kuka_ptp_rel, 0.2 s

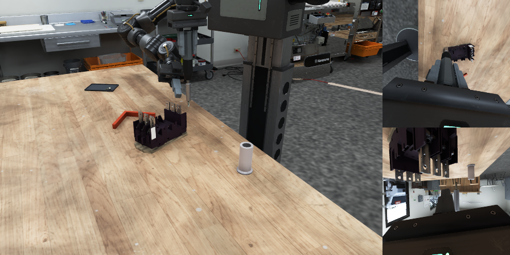R joints 53 33 -87 116 -7 -37 53, 509 11 161, 53 72 -45, -84 51 -18, 0. L joints 118 7 -112 96 -69 26 66, 511 60 316, -1 0 -100, 92 -38 -1, 29. Torso joints 764. Base. Camera 1236 738 540, -66 -61 -44, -67 74 -1

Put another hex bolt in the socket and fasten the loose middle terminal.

R: PTP_REL {A1 9.63, A2 -0.26, A3 -2.54, A4 -5.98, A5 -14.44, A6 11.13, A7 5.45}
L: PTP_REL {A1 0.26, A2 -3.69, A3 1.60, A4 -1.98, A5 -0.52, A6 1.09, A7 2.12}
L: GRIP(0.0)
